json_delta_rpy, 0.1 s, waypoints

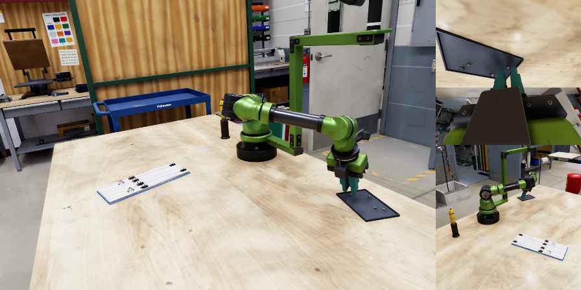R -33 458 36, -35 -12 -93, 33 -94 0, 14. Camera 621 1013 473, -38 -86 -33, -90 43 -8

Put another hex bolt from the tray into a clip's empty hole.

{"arm": {"position": {"x": 0.2, "y": -0.2, "z": -0.1}, "rotation": {"roll": -4.4, "pitch": 12.3, "yaw": -0.5}}}
